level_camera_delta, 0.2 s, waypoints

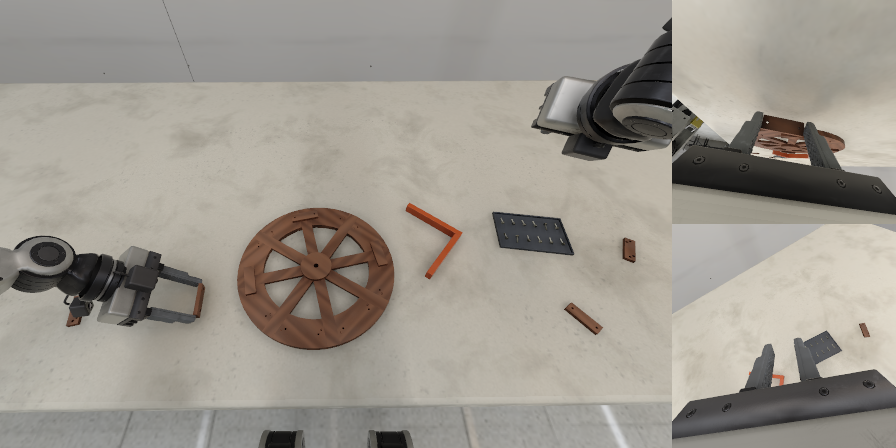R 312 251 351, 31 66 68, 91 0 -41, 29. L -261 513 218, 64 77 9, -8 -5 100, 57. Base. Head 0 53. Camera 545, 0 80 60, 100 0 0

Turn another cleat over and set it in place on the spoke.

L511485512508505519489 B500500500 E500500
